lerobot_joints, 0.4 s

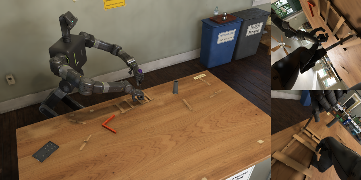R joints 86 31 -107 77 91 -32 -5, 581 -98 801, 0 0 -100, 65 76 0, 3, tips 18 34 107, 18 61 108, 7 43 74, -10 40 66, -21 39 60. L joints 54 33 -61 94 -130 21 106, 621 31 928, 95 -16 -27, 18 98 5, 0, tips 64 -97 79, 21 -37 84, 5 -30 71, -11 -28 66, -29 -45 75. Torso joints 270. Base. Camera 978 -1519 2001, -22 77 -59, 97 25 -5
{"right_j1.pos": 86.2, "right_j2.pos": 31.4, "right_j3.pos": -106.6, "right_j4.pos": 76.7, "right_j5.pos": 91.2, "right_j6.pos": -31.9, "right_j7.pos": -4.6, "right_grip.pos": 4, "right_thumb_x.pos": 17.7, "right_thumb_y.pos": 33.5, "right_thumb_z.pos": 106.8, "right_index_x.pos": 18.2, "right_index_y.pos": 60.5, "right_index_z.pos": 107.8, "right_middle_x.pos": 6.6, "right_middle_y.pos": 43.3, "right_middle_z.pos": 74.2, "right_ring_x.pos": -9.8, "right_ring_y.pos": 40.5, "right_ring_z.pos": 66.2, "right_little_x.pos": -21.4, "right_little_y.pos": 38.7, "right_little_z.pos": 59.6, "left_j1.pos": 54.5, "left_j2.pos": 33.2, "left_j3.pos": -61.4, "left_j4.pos": 94.3, "left_j5.pos": -130.3, "left_j6.pos": 20.6, "left_j7.pos": 106.0, "left_grip.pos": 0, "left_thumb_x.pos": 63.6, "left_thumb_y.pos": -97.0, "left_thumb_z.pos": 78.6, "left_index_x.pos": 20.8, "left_index_y.pos": -37.2, "left_index_z.pos": 84.1, "left_middle_x.pos": 5.2, "left_middle_y.pos": -29.9, "left_middle_z.pos": 71.3, "left_ring_x.pos": -10.5, "left_ring_y.pos": -28.1, "left_ring_z.pos": 66.1, "left_little_x.pos": -28.8, "left_little_y.pos": -45.2, "left_little_z.pos": 75.0, "t1.pos": 270.4, "forward.pos": 0.0, "left.pos": 0.0, "turn_left.pos": 0.0}

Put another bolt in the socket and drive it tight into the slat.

{"right_j1.pos": 86.1, "right_j2.pos": 31.4, "right_j3.pos": -106.5, "right_j4.pos": 76.5, "right_j5.pos": 91.4, "right_j6.pos": -32.0, "right_j7.pos": -4.8, "right_grip.pos": 4, "right_thumb_x.pos": 17.7, "right_thumb_y.pos": 33.6, "right_thumb_z.pos": 106.8, "right_index_x.pos": 18.1, "right_index_y.pos": 60.6, "right_index_z.pos": 107.7, "right_middle_x.pos": 6.6, "right_middle_y.pos": 43.6, "right_middle_z.pos": 73.6, "right_ring_x.pos": -9.8, "right_ring_y.pos": 39.8, "right_ring_z.pos": 65.5, "right_little_x.pos": -21.2, "right_little_y.pos": 38.6, "right_little_z.pos": 59.6, "left_j1.pos": 54.9, "left_j2.pos": 33.0, "left_j3.pos": -62.5, "left_j4.pos": 93.4, "left_j5.pos": -130.2, "left_j6.pos": 19.7, "left_j7.pos": 106.2, "left_grip.pos": 0, "left_thumb_x.pos": 64.2, "left_thumb_y.pos": -96.0, "left_thumb_z.pos": 79.8, "left_index_x.pos": 20.9, "left_index_y.pos": -37.1, "left_index_z.pos": 81.1, "left_middle_x.pos": 5.4, "left_middle_y.pos": -31.6, "left_middle_z.pos": 68.5, "left_ring_x.pos": -11.1, "left_ring_y.pos": -29.6, "left_ring_z.pos": 63.3, "left_little_x.pos": -28.9, "left_little_y.pos": -45.1, "left_little_z.pos": 74.0, "t1.pos": 270.4, "forward.pos": 0.0, "left.pos": 0.1, "turn_left.pos": 0.0}
